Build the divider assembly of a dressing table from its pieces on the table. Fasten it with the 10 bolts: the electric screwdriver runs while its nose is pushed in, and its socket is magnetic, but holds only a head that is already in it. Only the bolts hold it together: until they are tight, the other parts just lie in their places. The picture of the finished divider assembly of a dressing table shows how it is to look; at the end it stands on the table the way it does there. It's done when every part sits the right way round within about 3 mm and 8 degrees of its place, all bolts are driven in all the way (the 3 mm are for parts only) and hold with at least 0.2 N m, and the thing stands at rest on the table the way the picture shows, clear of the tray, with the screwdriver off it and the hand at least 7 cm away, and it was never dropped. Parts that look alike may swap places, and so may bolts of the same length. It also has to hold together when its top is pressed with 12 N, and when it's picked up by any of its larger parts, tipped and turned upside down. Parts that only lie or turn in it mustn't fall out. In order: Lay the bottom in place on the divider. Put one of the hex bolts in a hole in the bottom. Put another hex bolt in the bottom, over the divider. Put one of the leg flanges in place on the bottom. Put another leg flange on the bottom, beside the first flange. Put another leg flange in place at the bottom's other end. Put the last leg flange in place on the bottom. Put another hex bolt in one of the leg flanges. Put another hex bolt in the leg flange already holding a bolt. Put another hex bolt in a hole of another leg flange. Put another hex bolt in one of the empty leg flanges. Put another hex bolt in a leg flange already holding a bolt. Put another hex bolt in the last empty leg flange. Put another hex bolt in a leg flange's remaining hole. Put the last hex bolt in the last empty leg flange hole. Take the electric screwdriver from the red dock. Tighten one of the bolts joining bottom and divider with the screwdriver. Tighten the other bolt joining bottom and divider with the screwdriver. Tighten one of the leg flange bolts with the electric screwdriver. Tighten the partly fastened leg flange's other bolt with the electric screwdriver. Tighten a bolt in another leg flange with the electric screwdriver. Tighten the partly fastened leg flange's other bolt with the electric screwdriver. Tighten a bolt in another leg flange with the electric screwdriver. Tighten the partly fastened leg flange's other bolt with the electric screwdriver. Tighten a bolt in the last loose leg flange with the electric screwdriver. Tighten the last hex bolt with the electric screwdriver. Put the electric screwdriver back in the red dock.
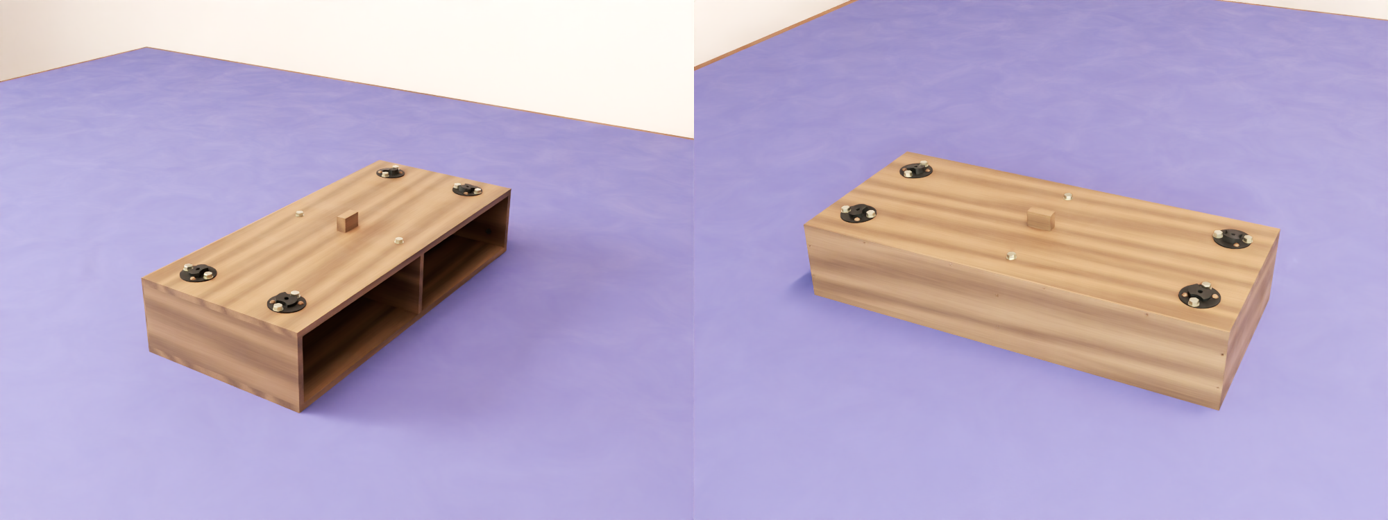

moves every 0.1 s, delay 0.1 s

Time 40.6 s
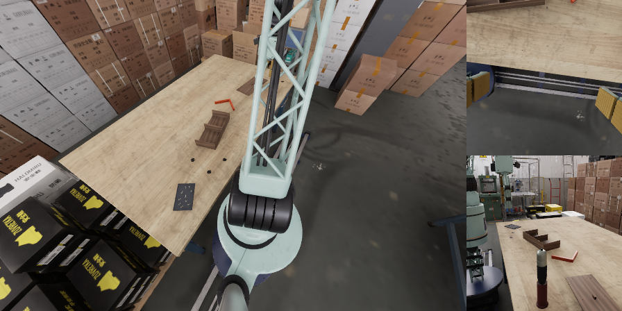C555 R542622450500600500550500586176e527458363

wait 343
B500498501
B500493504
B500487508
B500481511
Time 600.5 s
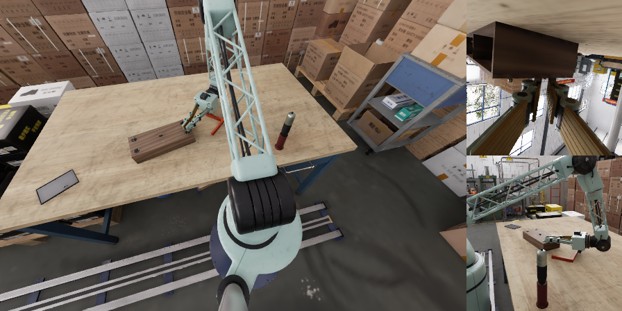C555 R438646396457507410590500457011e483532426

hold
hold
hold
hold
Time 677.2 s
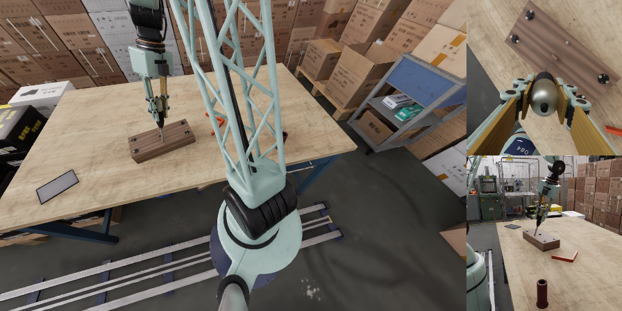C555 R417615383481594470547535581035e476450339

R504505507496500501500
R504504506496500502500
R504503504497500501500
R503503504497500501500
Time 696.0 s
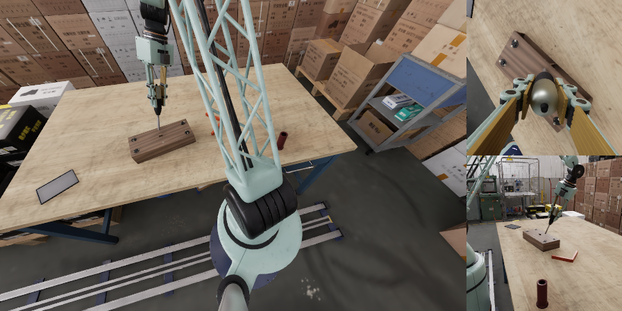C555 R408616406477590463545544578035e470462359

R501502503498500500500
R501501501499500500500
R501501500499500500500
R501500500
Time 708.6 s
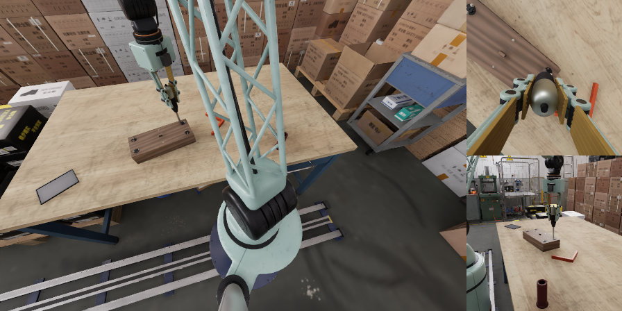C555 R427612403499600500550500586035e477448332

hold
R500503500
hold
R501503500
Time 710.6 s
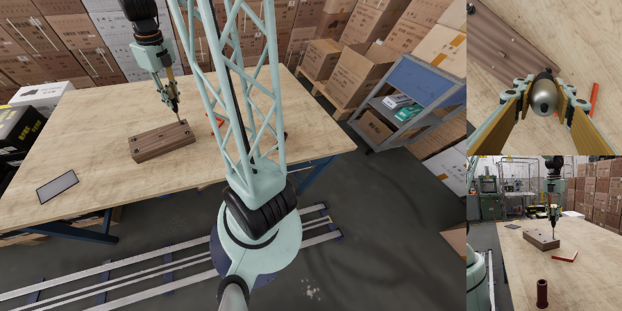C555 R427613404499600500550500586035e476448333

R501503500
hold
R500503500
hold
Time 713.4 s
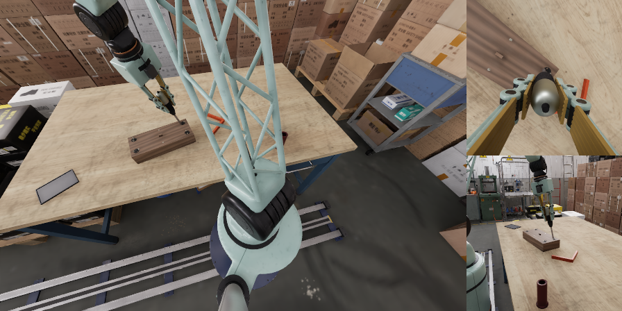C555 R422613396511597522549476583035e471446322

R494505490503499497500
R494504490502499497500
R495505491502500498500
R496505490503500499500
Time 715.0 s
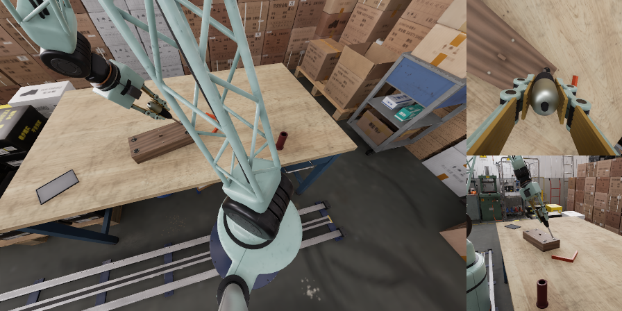C555 R417616387523588542544452576035e458448314

R500494500501500500500
hold
hold
hold
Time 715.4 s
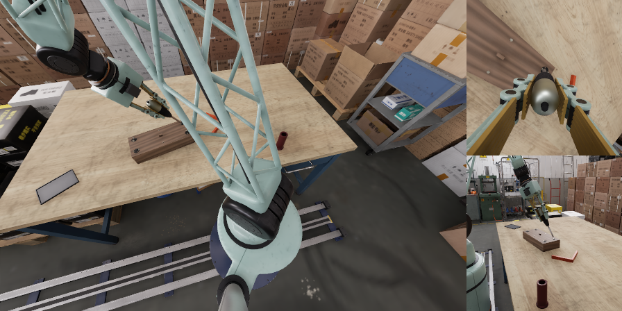C555 R417614387524587542544452575035e459448313

hold
hold
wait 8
R501498501499500501500
R503495505497500502500
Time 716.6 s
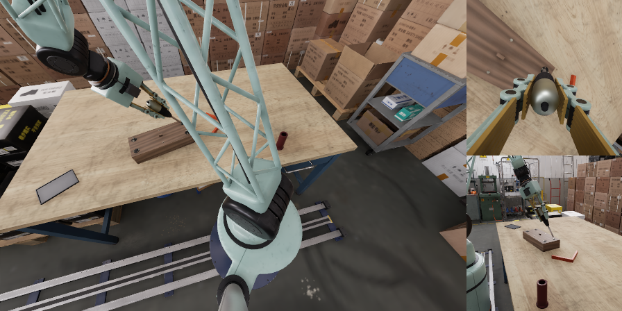C555 R417614387524587542544451575035e459448313

R506491510493500504500
R509488515489500506500
R512487520488500508500
R513488523487500509500
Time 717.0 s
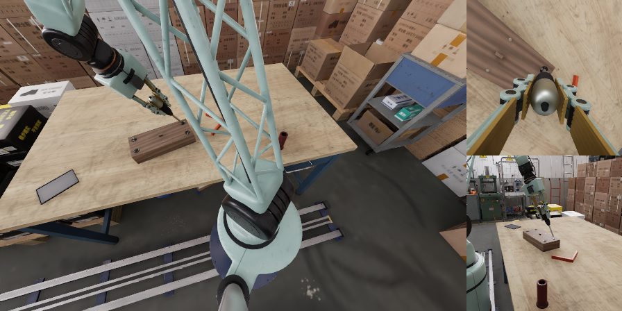C555 R419611391519592534546461580035e466446316

R514491524487500509500
R514494524488500508500
R513495522489500508500
R510497518491499506500
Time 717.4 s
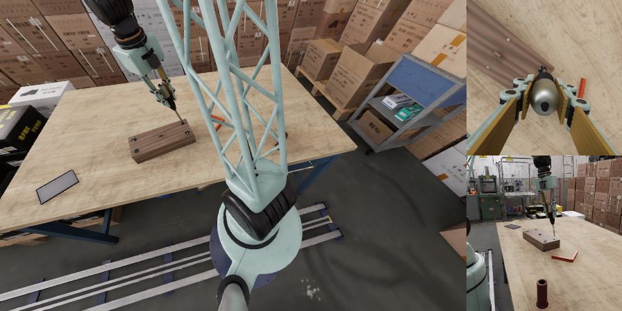C555 R425608401507599514550485585035e476445323

R507499514494499505500
R505500510496500503500
R504498506
hold
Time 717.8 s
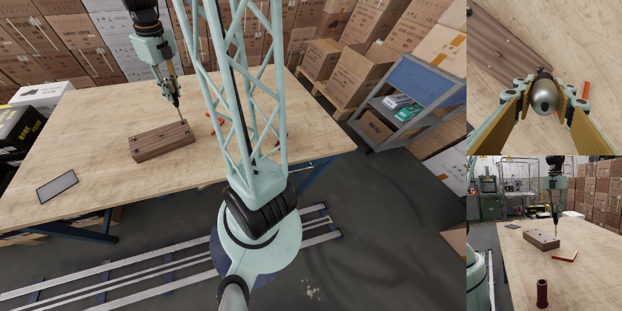C555 R429607407498600502550499586035e479447331

hold
R500500500
hold
R500499500
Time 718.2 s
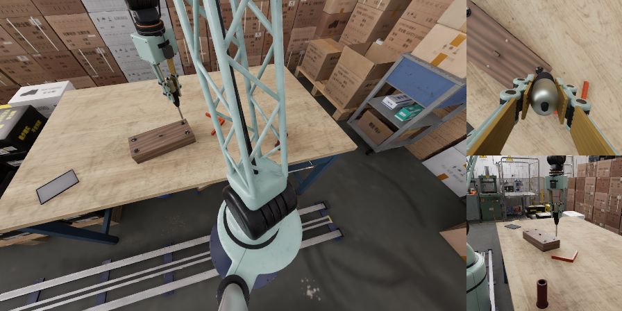C555 R429607408498600502550499586035e480447331

hold
hold
R500499500499500500500
hold
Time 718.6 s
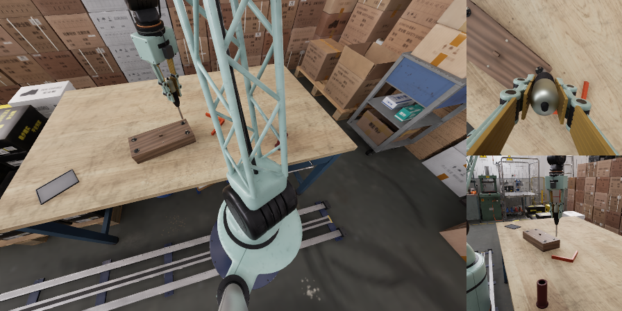C555 R429607408498600502550499586035e479447331

hold
hold
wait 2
R501500499
R503503496
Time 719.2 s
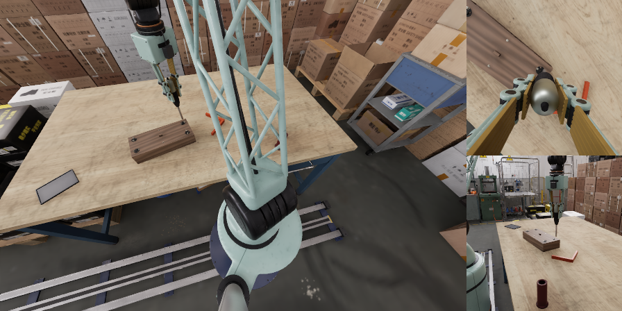C555 R429607408498600501550500586035e479447332

R504505493
R504506494
R502504497
R501502499
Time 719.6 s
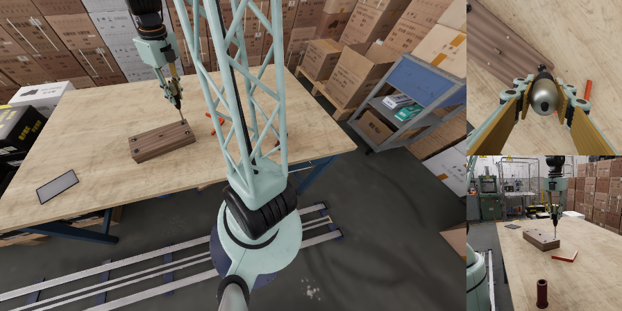C555 R431610406498600502550499586035e480447331

hold
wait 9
R500499501
R500499502
R500500501
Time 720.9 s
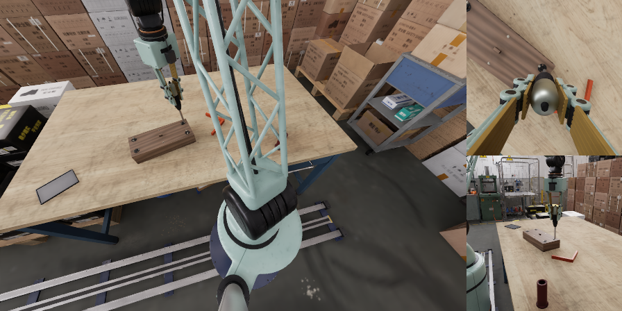C555 R431610406498600501550499586035e479447332

R500501500
R500502499
R500503500
R500504500
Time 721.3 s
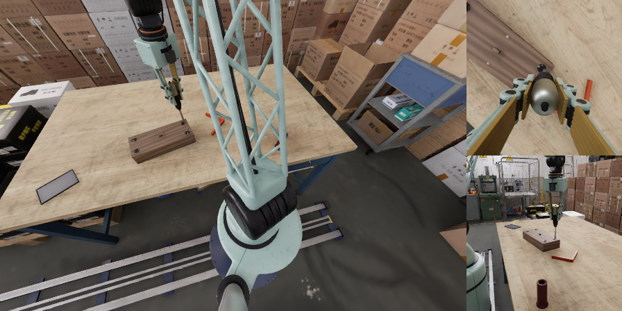C555 R431611406499600502550499586035e479447332

R500505500
R500505500
hold
hold
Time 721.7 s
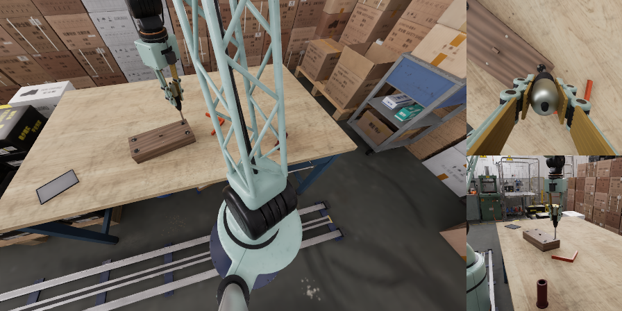C555 R431612406499600502550499586035e479447332

R500503499
hold
hold
hold
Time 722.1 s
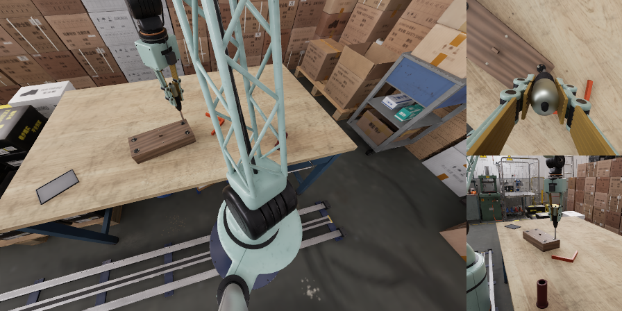C555 R431612406499600502550499586035e479447332

hold
hold
hold
R500503500
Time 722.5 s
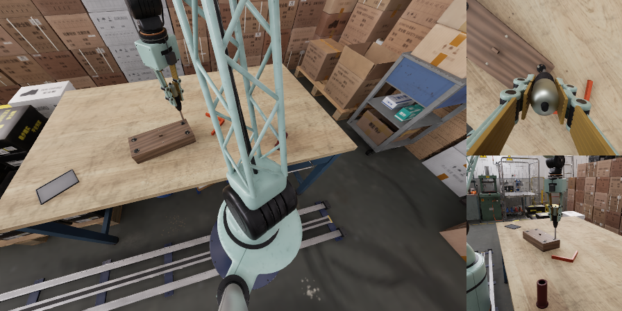C555 R431612406499600502550499586035e479447332

hold
hold
R499503500
hold
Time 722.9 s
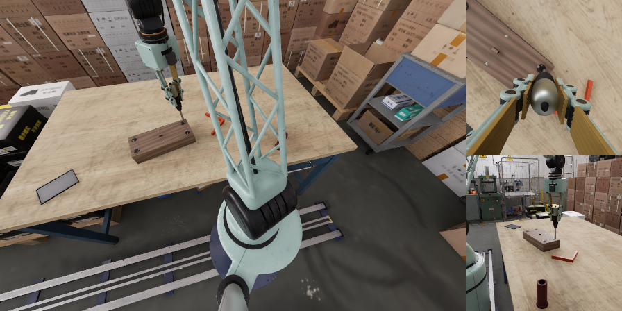C555 R431612406499600502550499586035e479447333

hold
R500503499
hold
hold
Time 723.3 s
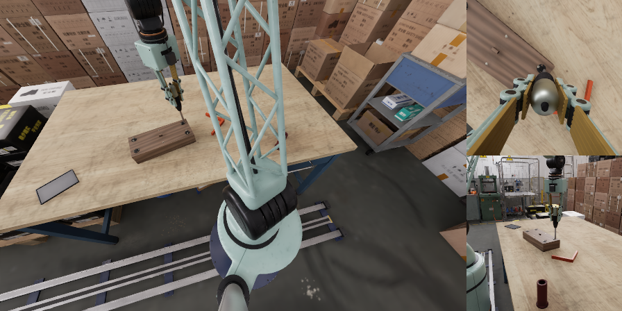C555 R431612406499600502550499586035e478448333

R500503500
hold
hold
hold
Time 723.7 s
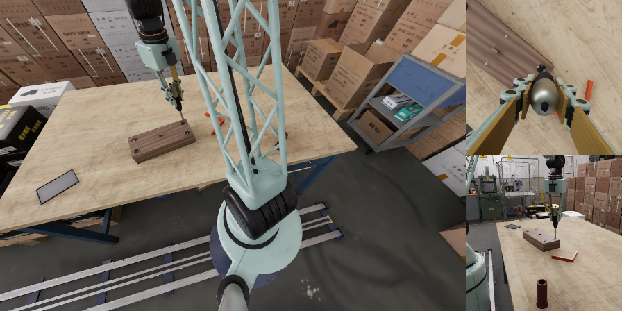C555 R431612406499600502550499586035e478448333

hold
R500504500
hold
R499503500
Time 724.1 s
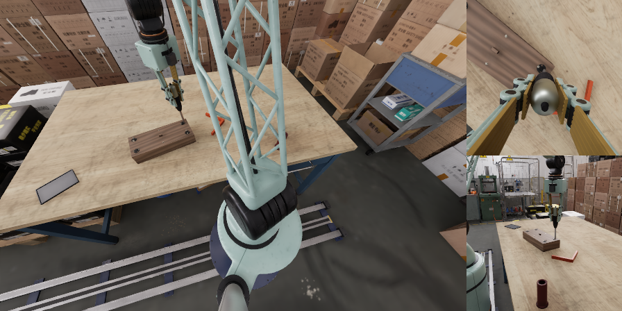C555 R431612406499600502550499586035e478448333

hold
hold
R500503499
hold
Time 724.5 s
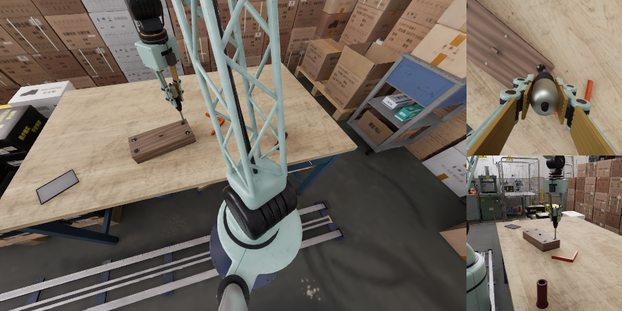C555 R431613406499600502550499586035e478448333

hold
R500503500
hold
hold
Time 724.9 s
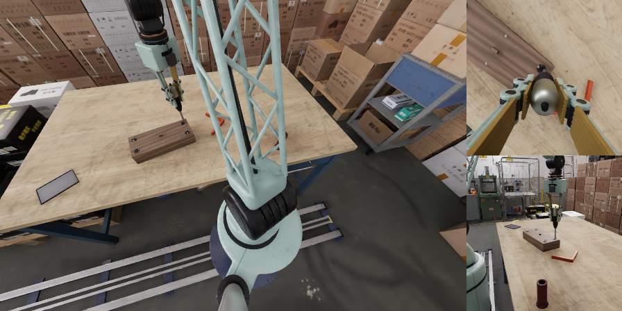C555 R431613406499600502550499586035e478448333

R499503500
hold
hold
R500503499
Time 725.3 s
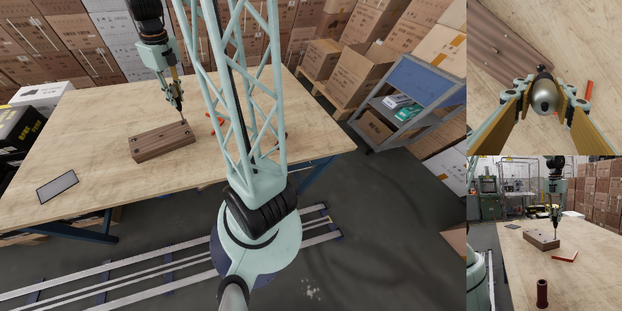C555 R431613406499600502550499587035e478448333

hold
hold
R499503500
hold
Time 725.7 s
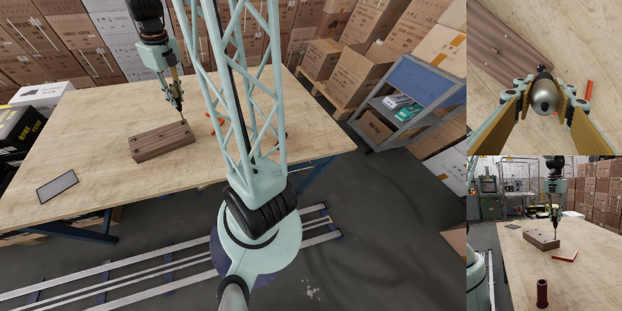C555 R431613406499600502550499586035e478448333

hold
hold
hold
hold
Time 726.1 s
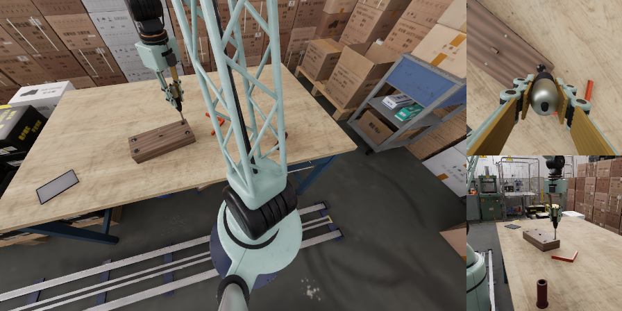C555 R431613406499600502550499586035e478448333

hold
hold
hold
hold
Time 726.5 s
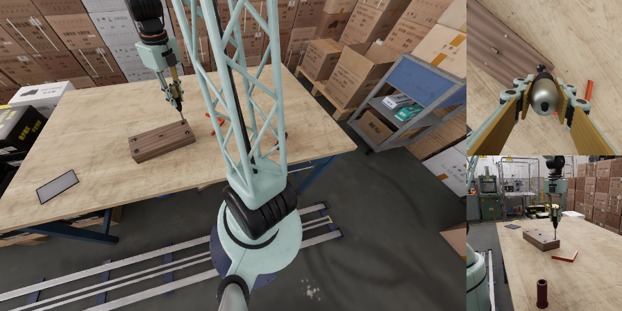C555 R431613406499600502550499586035e478448333

hold
R500503500
R501502501499500501500
R502500503
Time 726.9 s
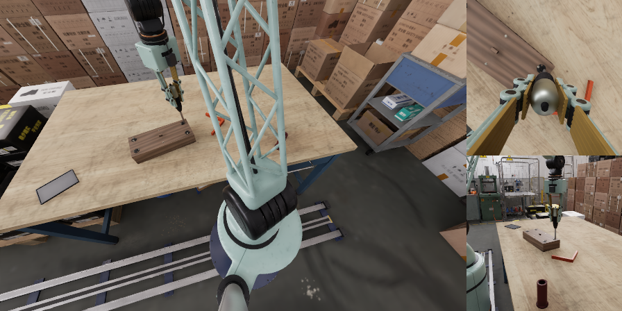C555 R431613406499600502550499586035e478448333

R503499504498500502500
R503500506497500502500
R504501507497500502500
R505502509496500502500
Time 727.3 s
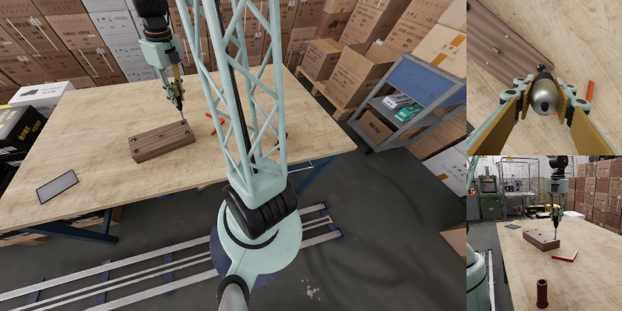C555 R432612407496600499550503587035e480448336

R506503510495500503500
R506504510495501503500
R506504510495501502500
R506504509496500502500
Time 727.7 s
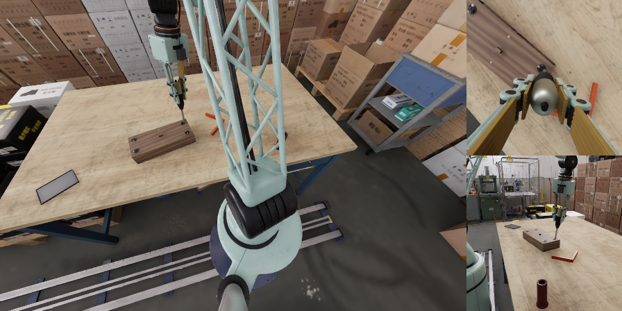C555 R434613412490599487549516586035e481451343

R506505510495500503500
R506505510495500503500
R506505510495500503500
R506504509495500502500
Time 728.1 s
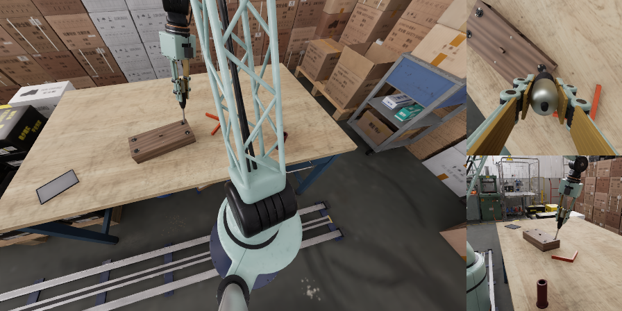C555 R437614416484596477548528583035e483455353

R505505509496500502500
R505505508495500502500
R505505508496500503500
R504505507496500502500
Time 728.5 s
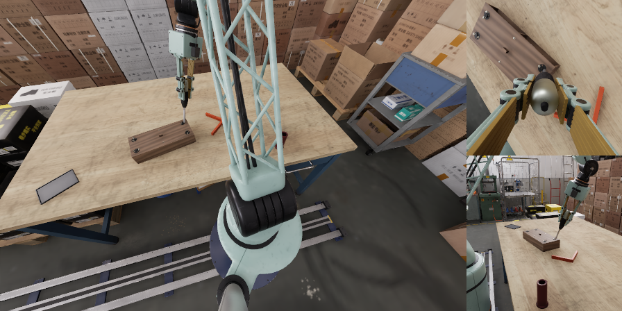C555 R439615420478592467546540580035e485460363

R503505505497500501500
R502504503498500501500
R502502501499500501500
hold
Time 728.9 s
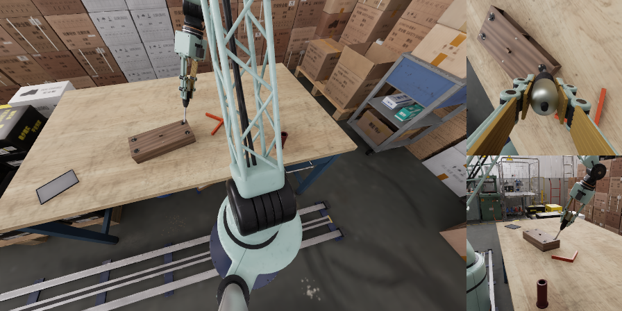C555 R440616422474588460544547577035e487465370

R500500499
R500499499500499500500
R500497499
R500495500499500500500
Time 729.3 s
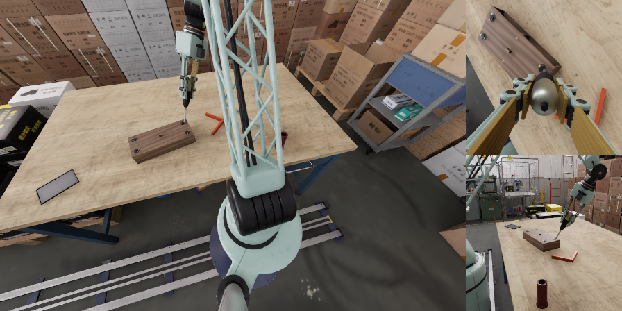C555 R441616422474588460543547577035e487465370

R500493499
R500494500
hold
R500498501
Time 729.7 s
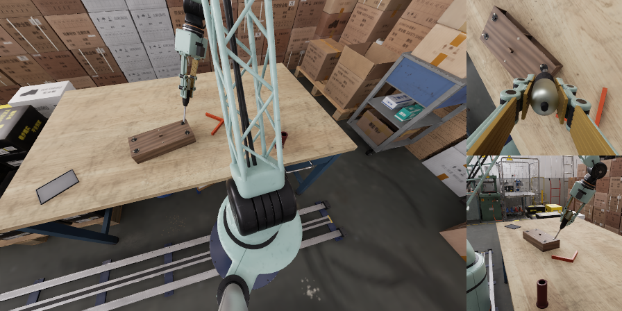C555 R440614422474588460543548576035e487464369

hold
hold
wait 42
R500498499
R499495495502500499500
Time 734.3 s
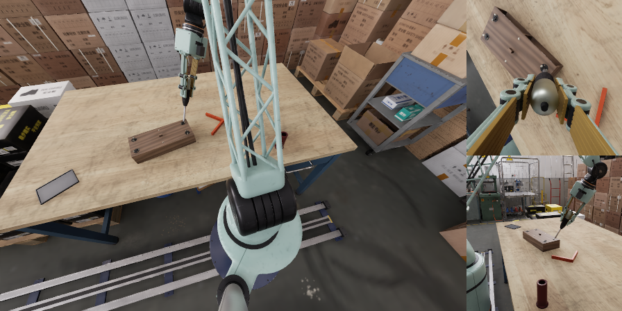C555 R440614422474588460543548576035e487464369

R498492489505500497500
R496488480510500494500
R495486473513500492500
R493486466514500491500
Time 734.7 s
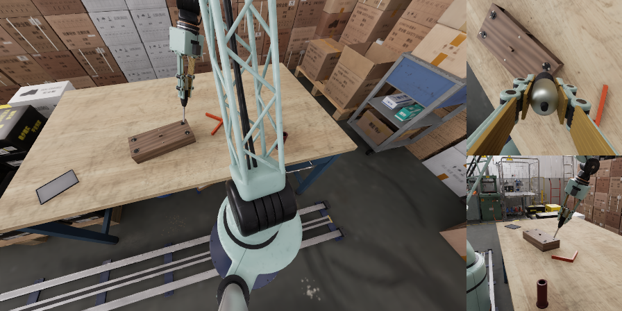C555 R439611416479592468546538580035e486459360

R492488463515500491500
R493491461514500492500
R495493463512500492500
R496497469509500494500
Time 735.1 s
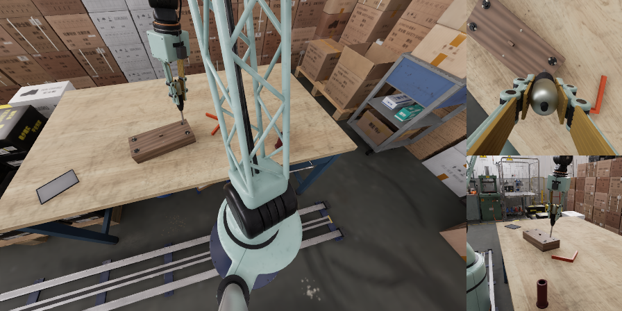C555 R436607401491599491550513586035e485447334

R496498476507500495500
R498499484504500497500
R498499490502500498500
hold
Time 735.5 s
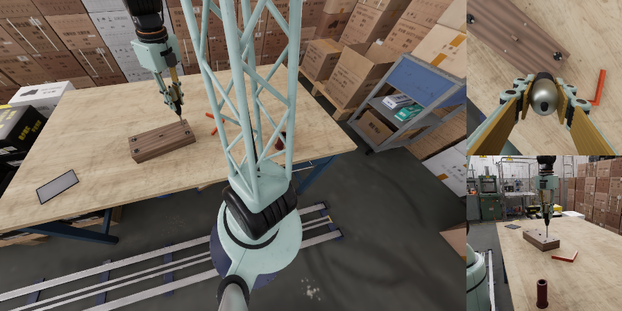C555 R435607391498600502550500586035e486442320

hold
R500499500
hold
hold
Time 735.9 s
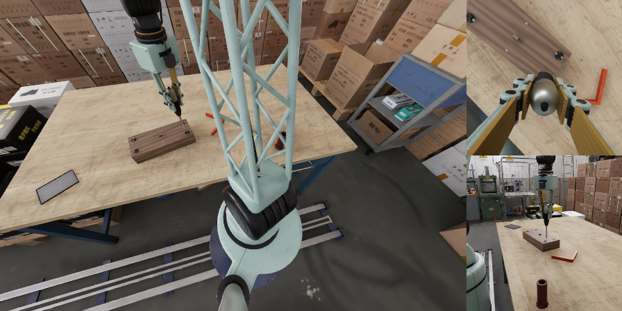C555 R435607391498600501550500586035e485442320

hold
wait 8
R498499501500500499500
R496500502499500497500
R492502503498500493500
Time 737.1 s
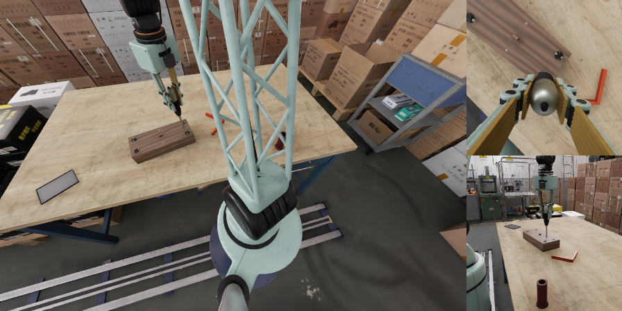C555 R434607391499600501550500586035e485442320

R488503504497500491500
R485503505497500489500
R484504505497500489500
R484506505497500489500
